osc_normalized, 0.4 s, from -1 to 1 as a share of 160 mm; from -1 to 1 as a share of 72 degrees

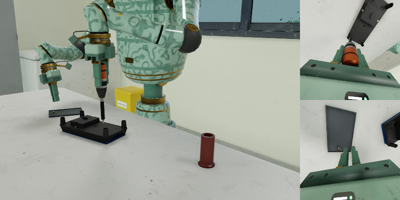R 459 -127 75, -1 28 -96, 2 96 28, 11. L 472 274 214, -1 0 -100, -87 -49 1, 36. Base. Camera 967 1070 395, -64 -72 -25, -75 66 0

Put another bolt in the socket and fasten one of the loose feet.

[0.121, -0.104, -0.162, -0.191, -0.041, 0.249, 0.80, 0.009, 0.019, -0.037, 0.000, 0.000, 0.000, 0.52, 0.000, 0.000, 0.000]
